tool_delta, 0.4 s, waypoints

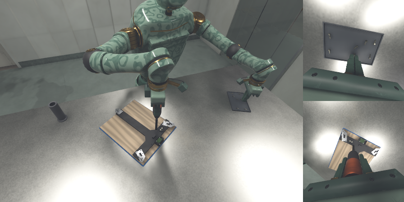R 21 464 388, -1 100 -1, 0 -1 -100, 35. L 530 628 598, 0 100 0, 18 0 98, 2. Base. Camera 643, 0 73 68, 100 0 0

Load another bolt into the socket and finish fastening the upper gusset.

R501501501500499500490 L500500501500500500499 B500500500
